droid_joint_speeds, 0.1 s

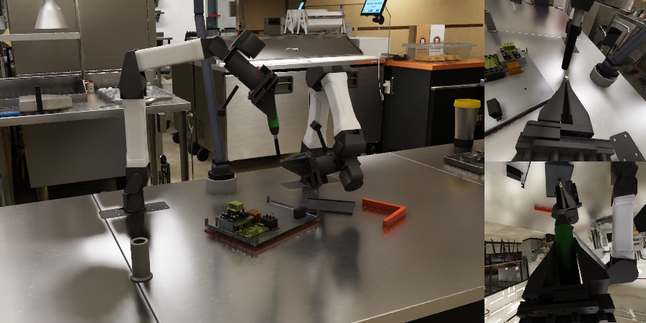R joints 68 1 80 51 90 0, 215 76 1034, 28 69 -67, -93 38 0, 30. L joints 5 12 135 71 18 51, 221 112 892, -28 -93 -25, -96 29 0, 1. Camera 1538 -589 1307, -89 38 -26, 40 92 -2

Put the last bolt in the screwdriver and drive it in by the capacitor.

[0.01, 0.00, 0.02, -0.01, 0.00, 0.00, 0.73, 0.00, 0.00, 0.00, 0.00, 0.00, 0.00, 1.00]
